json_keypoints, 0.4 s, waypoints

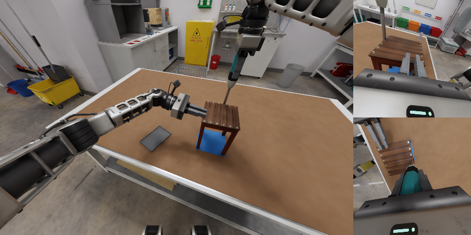R 546 -215 348, -1 0 -100, 96 -27 -1, 34. L 477 -108 211, -29 -94 -16, -96 29 0, 13. Base. Head 0 44. Camera 122 0 530, 72 0 -70, 0 -100 0
{"right": {"points": [546.7, -214.6, 467.6, 519.8, -207.5, 347.8, 571.7, -222.2, 347.4]}, "left": {"points": [511.4, 5.3, 231.0, 461.0, -103.1, 211.3, 492.2, -112.7, 211.3]}, "base": [0.0, 0.0, 0.000], "head": [-0.001, 0.770]}

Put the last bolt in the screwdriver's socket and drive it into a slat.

{"right": {"points": [546.7, -214.6, 464.2, 535.6, -211.9, 344.3, 555.9, -217.7, 344.1]}, "left": {"points": [511.2, 5.5, 229.2, 460.9, -102.7, 208.5, 492.1, -112.3, 208.5]}}
